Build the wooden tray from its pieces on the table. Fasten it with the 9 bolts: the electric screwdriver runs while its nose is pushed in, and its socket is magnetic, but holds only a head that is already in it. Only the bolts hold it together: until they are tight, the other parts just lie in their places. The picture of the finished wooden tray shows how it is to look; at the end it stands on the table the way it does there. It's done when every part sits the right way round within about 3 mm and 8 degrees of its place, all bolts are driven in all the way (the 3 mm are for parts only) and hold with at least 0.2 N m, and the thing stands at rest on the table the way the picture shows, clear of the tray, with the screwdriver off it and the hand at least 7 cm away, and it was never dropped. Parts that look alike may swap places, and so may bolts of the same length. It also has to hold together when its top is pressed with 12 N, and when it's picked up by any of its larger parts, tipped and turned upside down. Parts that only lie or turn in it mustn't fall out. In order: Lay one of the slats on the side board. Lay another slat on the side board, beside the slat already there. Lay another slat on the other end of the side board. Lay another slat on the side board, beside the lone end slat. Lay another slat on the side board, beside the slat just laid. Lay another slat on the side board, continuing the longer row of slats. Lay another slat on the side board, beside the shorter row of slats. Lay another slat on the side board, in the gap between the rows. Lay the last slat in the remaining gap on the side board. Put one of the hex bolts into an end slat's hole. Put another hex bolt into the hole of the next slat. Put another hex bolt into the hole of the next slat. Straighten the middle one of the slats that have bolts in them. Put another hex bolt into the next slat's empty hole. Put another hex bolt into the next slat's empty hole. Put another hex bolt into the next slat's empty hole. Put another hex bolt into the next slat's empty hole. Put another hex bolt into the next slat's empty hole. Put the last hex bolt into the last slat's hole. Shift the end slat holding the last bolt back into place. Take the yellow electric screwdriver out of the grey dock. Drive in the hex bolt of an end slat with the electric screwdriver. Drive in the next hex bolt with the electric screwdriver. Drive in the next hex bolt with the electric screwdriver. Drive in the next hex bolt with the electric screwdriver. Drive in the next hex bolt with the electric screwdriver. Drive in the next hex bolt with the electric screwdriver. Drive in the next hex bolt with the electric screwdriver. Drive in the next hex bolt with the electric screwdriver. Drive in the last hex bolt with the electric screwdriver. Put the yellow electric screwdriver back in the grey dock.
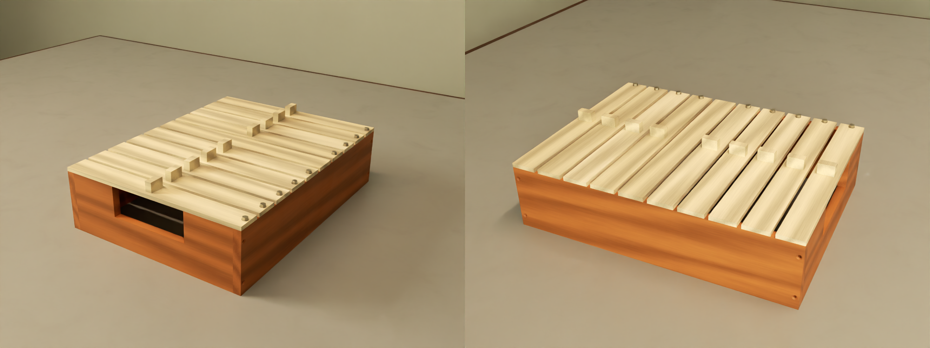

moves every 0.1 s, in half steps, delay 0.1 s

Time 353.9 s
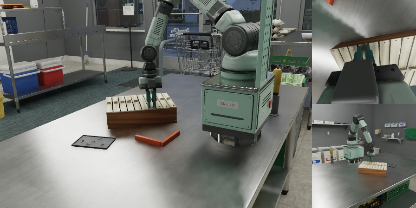C518 R494606573504599485401501483013e529477593

R496454495500504500500
R481444475502512499500
R464446454504518500500
R447464435507524501500
R437486427508528499500
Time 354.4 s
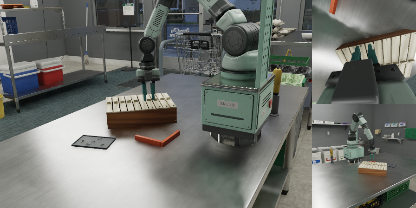C518 R490596568502599486400500491024e532469587

R431498423508532499500
R432502424508532499500
R431500423509534501500
R435502427510534498500
R434504425510534498500
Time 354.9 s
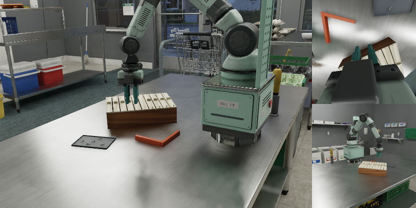C518 R471594547499600495402500522024e516470562

R432510424510534498500
R437522427508534499500
R442540429507532497500
R452560442507530497500
R461574453506526498500
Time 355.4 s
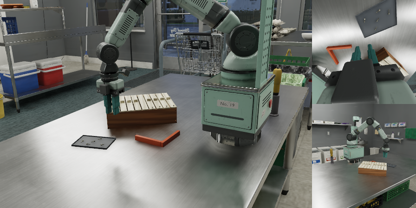C518 R455599529502600502412500548024e506479546

R476576473504520498500
R486574486504516498500
R493560494502510499500
R497544497
R499524498
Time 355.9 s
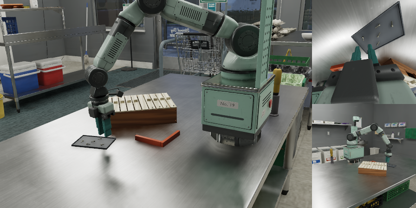C518 R449617522505600506422500563024e497497536

R500510500500500500500
hold
hold
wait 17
R500500500500500500488
R499502498500502500500
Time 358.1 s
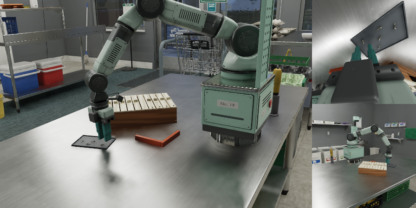C518 R449621522505600506422500563024e496499536

R498506496500506500500
R495508493500510500500
R495508493500510500500
R495508493
R496510495
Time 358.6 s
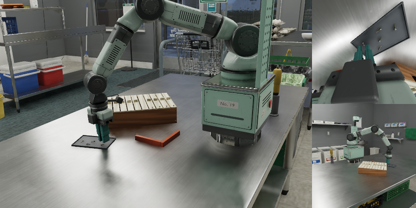C518 R448622521505600505427500568012e495502534

R496510495
R496510495
R496510495
R496510495
R496508495
